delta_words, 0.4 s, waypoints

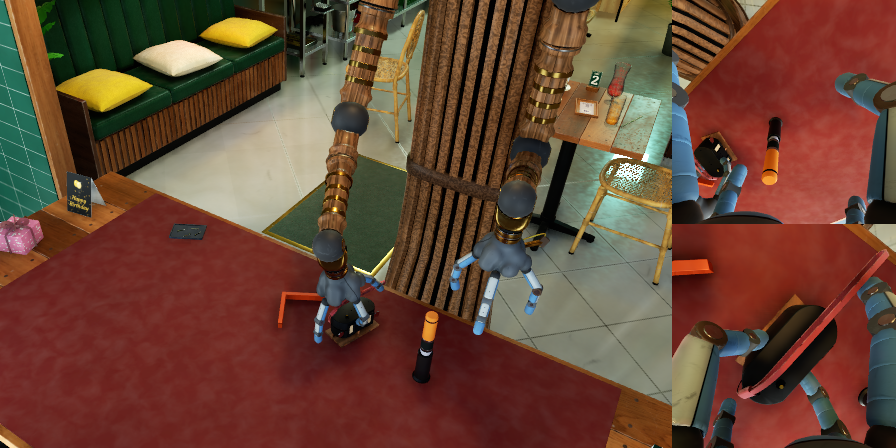R 85 1196 1241, 24 96 17, 63 -2 -78, 59, tips 0 -38 178, 116 0 177, 0 41 178, -115 0 177. L 418 990 1098, 0 100 0, 90 0 -43, 160, tips 0 90 179, 144 0 159, 0 -90 179, -146 0 158. Base. Camera 1267, 2 58 81, 100 -4 0

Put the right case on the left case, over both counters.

R up 4 tipaway 0 close 15t500523489i500500500m498467484r500500500 L right 0 open 1t500500500i502500499m500500500r500500500 B500500500
